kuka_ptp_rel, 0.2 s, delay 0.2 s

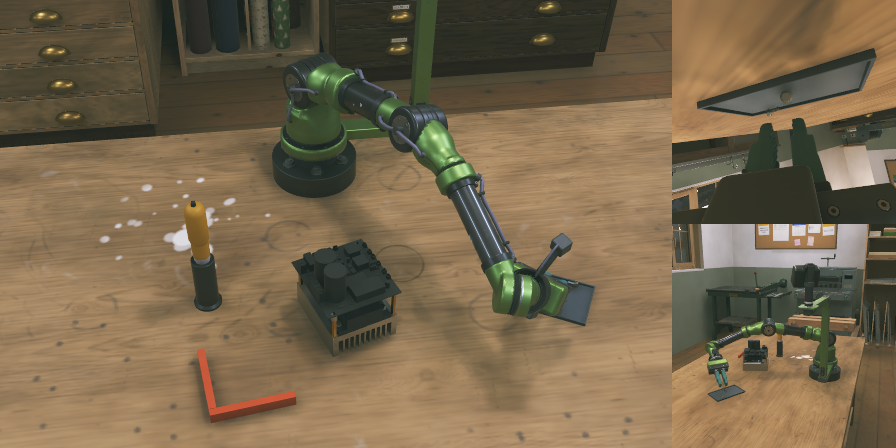R joints -29 73 -16 44 23 119 13, 420 356 48, -59 57 -57, -70 -71 1, 18. Camera 1372 -139 1070, -74 10 -66, 13 99 0

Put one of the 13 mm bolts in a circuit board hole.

PTP_REL {A1 0.34, A2 0.75, A3 0.45, A4 0.20, A5 -0.15, A6 -0.19, A7 -1.14}
